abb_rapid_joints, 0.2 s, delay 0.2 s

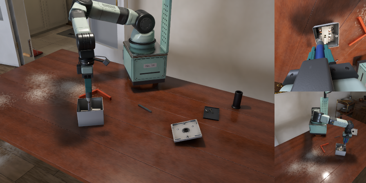R joints -5 71 76 94 -72 75 99, 359 357 197, 2 0 -100, -8 -100 -1, 29. Camera 419 1519 820, -21 -85 -49, -97 24 1
MoveAbsJ [-5.1,70.8,75.6,94.3,-72.5,74.8,99.3], vmax, fine, tool0;
g_MoveTo 29.1;

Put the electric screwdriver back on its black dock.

MoveAbsJ [-5.0,69.1,76.6,93.9,-70.8,75.8,98.6], vmax, fine, tool0;
g_MoveTo 0.4;
